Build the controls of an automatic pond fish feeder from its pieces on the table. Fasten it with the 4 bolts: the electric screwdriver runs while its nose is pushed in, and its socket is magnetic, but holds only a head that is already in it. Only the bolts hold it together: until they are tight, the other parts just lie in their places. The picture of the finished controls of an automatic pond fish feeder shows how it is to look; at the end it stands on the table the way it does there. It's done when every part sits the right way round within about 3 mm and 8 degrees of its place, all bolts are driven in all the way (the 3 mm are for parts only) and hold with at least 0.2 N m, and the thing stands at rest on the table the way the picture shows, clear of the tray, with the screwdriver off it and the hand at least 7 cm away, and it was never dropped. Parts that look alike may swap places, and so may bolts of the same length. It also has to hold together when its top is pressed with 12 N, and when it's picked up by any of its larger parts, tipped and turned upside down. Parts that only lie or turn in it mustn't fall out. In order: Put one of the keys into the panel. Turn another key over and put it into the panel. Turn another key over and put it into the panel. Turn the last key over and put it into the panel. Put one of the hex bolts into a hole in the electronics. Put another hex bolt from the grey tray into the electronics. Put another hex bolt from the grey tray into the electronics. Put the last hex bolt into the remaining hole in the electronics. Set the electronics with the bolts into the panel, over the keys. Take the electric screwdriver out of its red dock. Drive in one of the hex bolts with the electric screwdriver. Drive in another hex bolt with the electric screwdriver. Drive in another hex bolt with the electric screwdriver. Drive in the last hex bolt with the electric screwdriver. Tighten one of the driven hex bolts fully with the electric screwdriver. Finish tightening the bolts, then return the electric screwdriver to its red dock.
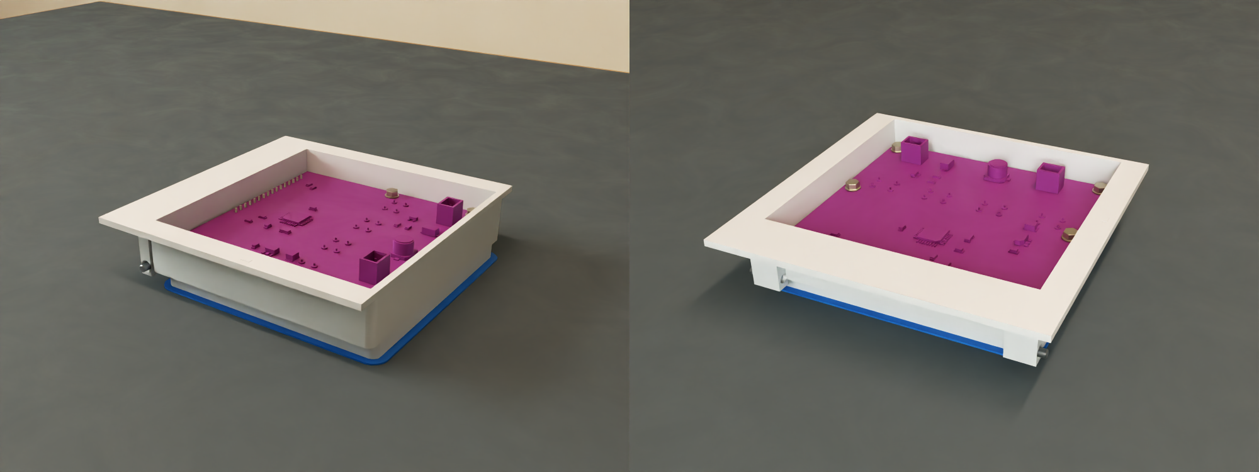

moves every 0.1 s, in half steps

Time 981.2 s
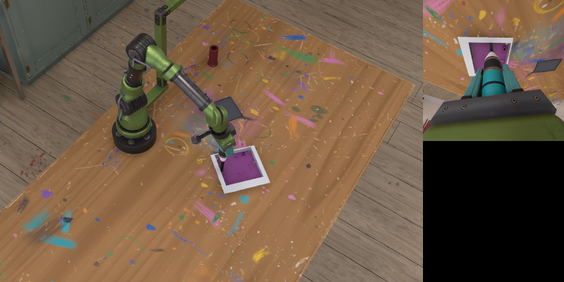C554 R535873512521597513450499587041e463783540

R500502498500490500500
R502504498
R504504499498502500500
R504502501498508500500
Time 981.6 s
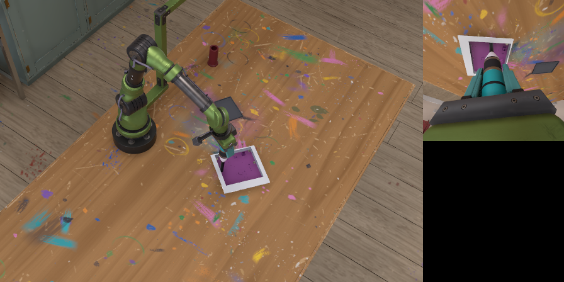C554 R535873512520597514447499585041e463784540

R502502498498510500500
R502502498498510500500
R502502498500508500500
R500502500
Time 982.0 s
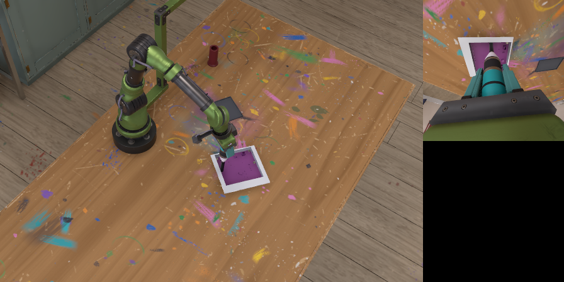C554 R536873512521597513452499588041e463784540

R498504502498498498500
R497504504498496498500
R498500502
hold
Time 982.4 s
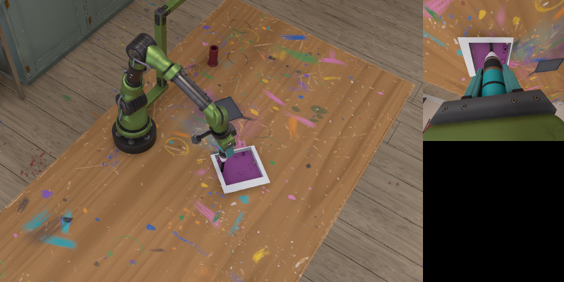C554 R535874512522597512451500587041e463783541

hold
hold
hold
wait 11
R500500502500506502500
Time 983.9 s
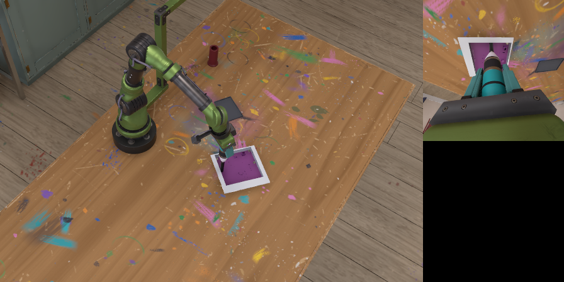C554 R535874512522597512452500588041e463783541

R500500500500514502500
R500500498502528500500
R499500496502540500500
R498500498500548502500
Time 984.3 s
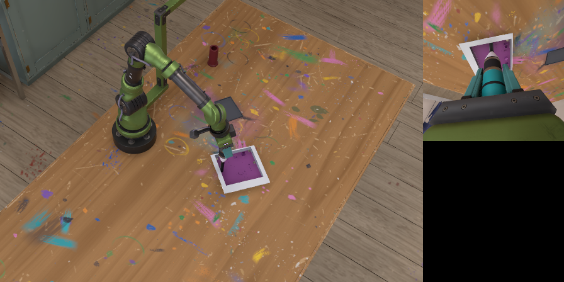C554 R535874512525597507474500597041e461783542

R499500496500554502500
R499500496502556502500
R499498496502554502500
R501498496500554502500
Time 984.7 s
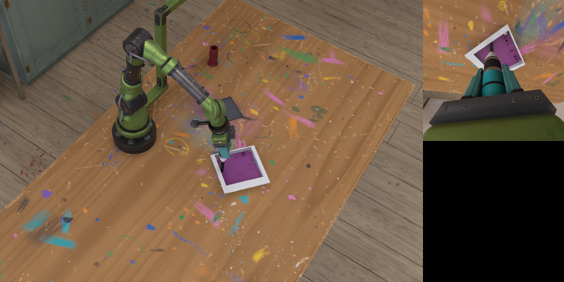C554 R535874511525597496515500599041e460782545

R499498496500554500500
R499498496502554500500
R499498496500556500500
R498500498500556500500
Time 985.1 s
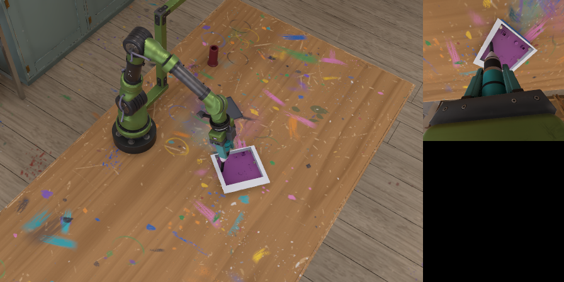C554 R535874510522597486553500585041e460782546

R496500497500554500500
R496500497500554500500
R496500497500556500500
R496500497500556500500
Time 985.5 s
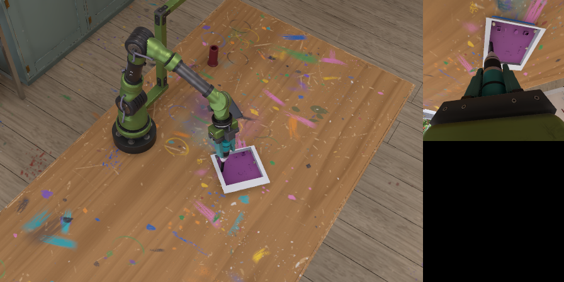C554 R535874510515597479583500556041e461783546

R496500497500554500500
R496500497500554500500
R494498499500554500500
R496498499500554500500
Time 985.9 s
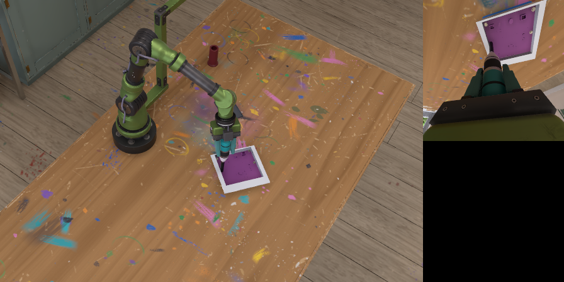C554 R534874509506597475598499519041e464783545

R496500499500556500500
R498500500500556500500
R498500500500554500500e519506485
R498500500500554500500
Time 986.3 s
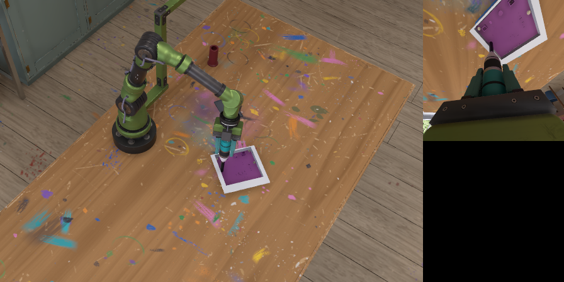C554 R533874509494597475597500477041e468784543

R496500499500554500500
R496498501498554500500
R498498502498554500500
R498498502498552500500
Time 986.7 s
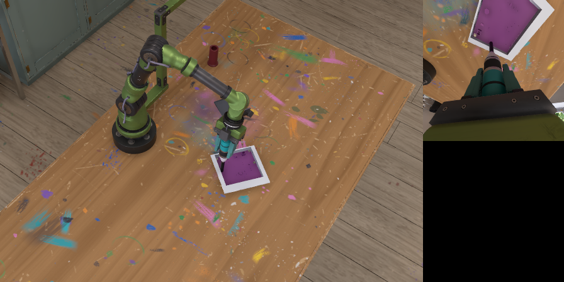C554 R532874510485597479580500440041e473786542

R498498502500550500500
R498498502498540500500
R500498502498528500500
R500498500498514500500
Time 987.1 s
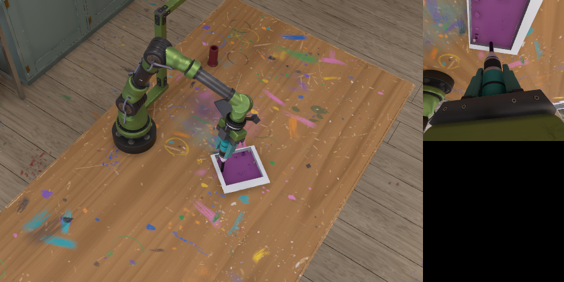C554 R532874510480597484561499421041e475787541

hold
hold
hold
hold
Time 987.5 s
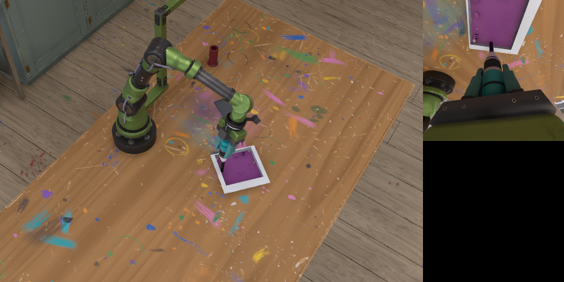C554 R532874510480597484561499421041e476787541

hold
hold
hold
hold
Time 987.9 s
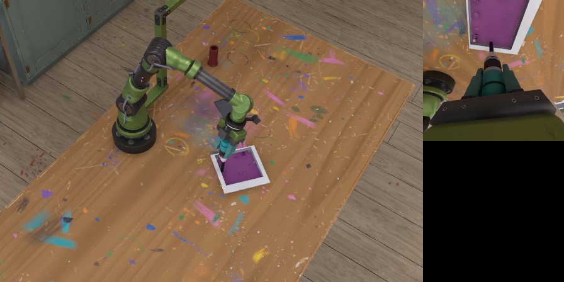C554 R532874510480597484561499421041e475787540

hold
hold
hold
hold
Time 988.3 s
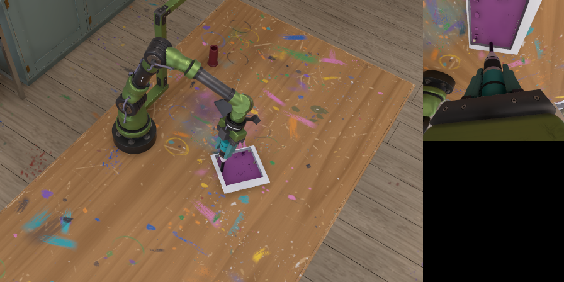C554 R532874510480597484561499421041e475787540

hold
hold
hold
hold
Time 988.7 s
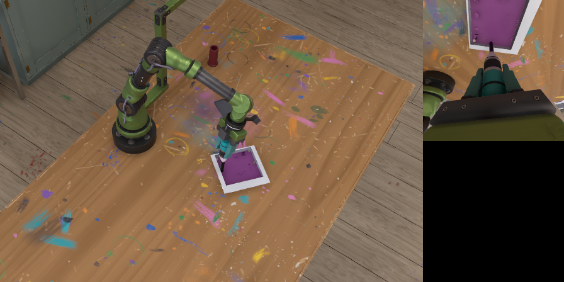C554 R532874510480597484561499421041e475787540

hold
R500496500
R500486500
R500476500
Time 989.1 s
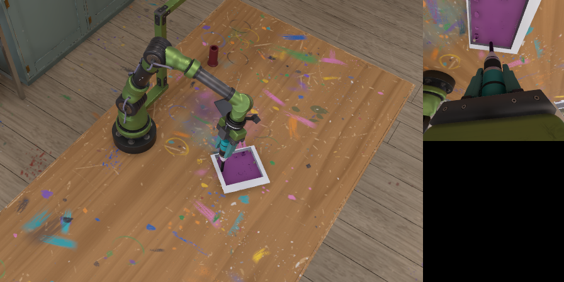C554 R532872510480597483561499421041e475787541

R502468500
R506470503500492500500
R512474510502474500500
R523482519502458500500
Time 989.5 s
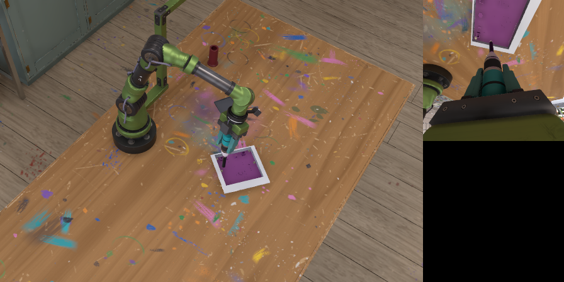C554 R534867511482597481571499429041e473786542

R528488524500450500500
R530494526500446498500
R530500526500444498500
R530502524500444500500
